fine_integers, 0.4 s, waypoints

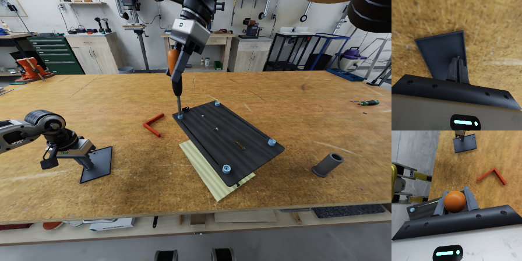R 493 47 324, -20 46 -87, 91 41 1, 34. L 419 398 17, 0 0 -100, 3 100 0, 2. Base. Head -2 42. Camera 123 -3 449, 74 -3 -67, -3 -100 0
49268,4674,32440,-14566,-22476,-3965,3400,41874,39756,1676,542,31379,-65,173,0,0,0,-341,7340

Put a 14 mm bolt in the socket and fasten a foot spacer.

49273,4686,31844,-14433,-22562,-3798,2456,41877,39756,2076,549,31369,-54,34,-5,0,0,-354,7340
